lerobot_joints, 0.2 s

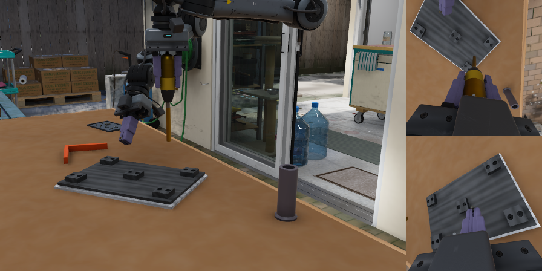R joints -13 14 -39 89 -14 -25 22, 301 39 96, 37 59 -72, 58 -75 -31, 2. L joints -34 -7 -2 135 -33 -102 -73, 224 182 263, 0 0 -100, -97 22 1, 36. Torso joints 648. Base. Camera 517 1144 400, -36 -90 -26, -93 37 1
{"right_j1.pos": -13.4, "right_j2.pos": 13.7, "right_j3.pos": -39.2, "right_j4.pos": 88.6, "right_j5.pos": -14.0, "right_j6.pos": -25.4, "right_j7.pos": 22.2, "right_grip.pos": 2, "left_j1.pos": -34.4, "left_j2.pos": -7.0, "left_j3.pos": -1.6, "left_j4.pos": 134.7, "left_j5.pos": -33.5, "left_j6.pos": -102.5, "left_j7.pos": -72.7, "left_grip.pos": 38, "t1.pos": 648.1, "forward.pos": 0.0, "left.pos": 0.0, "turn_left.pos": 0.0}

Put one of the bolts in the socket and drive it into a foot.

{"right_j1.pos": -13.7, "right_j2.pos": 13.5, "right_j3.pos": -46.2, "right_j4.pos": 85.3, "right_j5.pos": -8.5, "right_j6.pos": -13.5, "right_j7.pos": 9.7, "right_grip.pos": 0, "left_j1.pos": -34.4, "left_j2.pos": -7.0, "left_j3.pos": -1.5, "left_j4.pos": 134.9, "left_j5.pos": -33.4, "left_j6.pos": -102.6, "left_j7.pos": -72.8, "left_grip.pos": 27, "t1.pos": 648.2, "forward.pos": 0.0, "left.pos": -0.2, "turn_left.pos": 0.0}
